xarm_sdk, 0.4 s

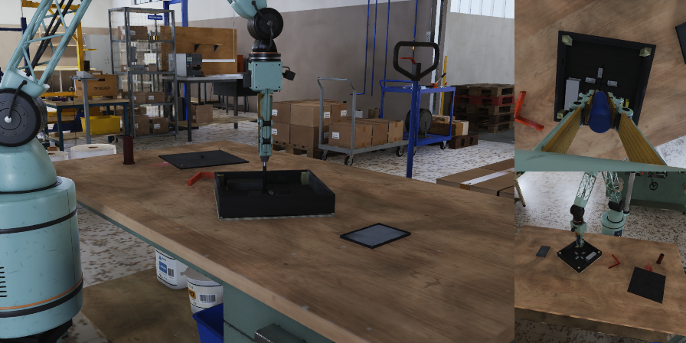R 294 -599 168, 0 0 -100, -96 -28 0, 31. Base. Camera -1141 -808 419, 96 15 -22, 16 -99 0
arm.set_servo_cartesian([294.3, -598.7, 167.8, -179.8, -0.2, -73.6])
arm.set_gripper_position(149)
base.move(0.0, 0.0, 0.0)

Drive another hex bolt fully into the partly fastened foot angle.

arm.set_servo_cartesian([292.4, -597.1, 159.7, -179.8, -0.2, -73.6])
arm.set_gripper_position(102)
